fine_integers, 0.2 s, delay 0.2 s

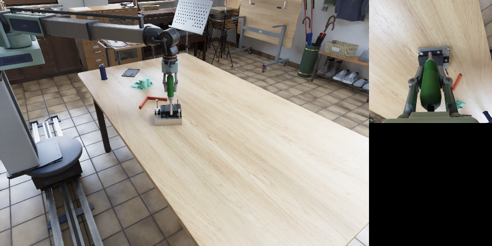R 610 -817 956, 0 1 -100, -88 48 1, 30. Base. Camera 128 -1711 1428, 44 71 -55, 85 -53 1
61028,-81687,95621,15970,-27052,-105,3043,0,0,0

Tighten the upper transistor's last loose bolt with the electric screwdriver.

61027,-81689,95109,15963,-27048,-164,37,0,-1,0
